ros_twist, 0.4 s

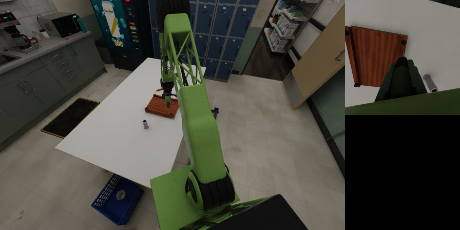R 767 -50 165, 0 0 -100, -97 22 0, 27. Base. Head -19 50. Camera 13 169 964, 61 -21 -77, -33 -94 0

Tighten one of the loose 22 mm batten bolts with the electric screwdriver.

twist: {linear: {x: 0.000, y: -0.002, z: -0.016}, angular: {x: 0.00, y: 0.00, z: 0.00}}
gripper: {position: 0.000}
cmd_vel: {linear: {x: 0.000, y: 0.000}, angular: {z: 0.000}}
head: {pan: 0.00, tilt: 0.00}
